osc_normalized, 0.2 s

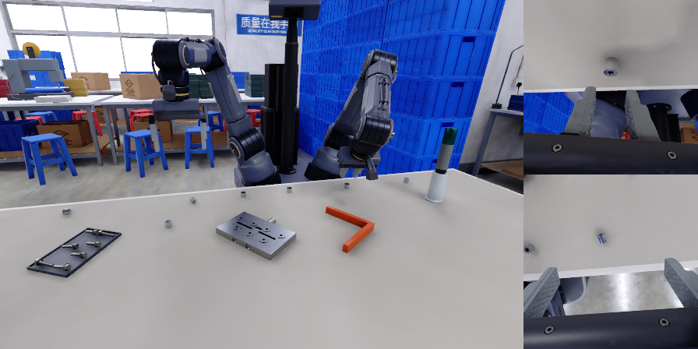R 342 -430 179, 0 0 -100, 0 -100 0, 110. L 345 86 57, -62 15 -77, -24 -97 0, 30. Base. Camera 1078 -380 369, -91 21 -36, 23 97 0

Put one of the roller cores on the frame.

[0.000, 0.000, 0.000, 0.000, 0.000, 0.000, -1.00, -0.007, 0.024, -0.052, 0.010, 0.035, -0.023, 0.45, 0.000, 0.000, 0.000]
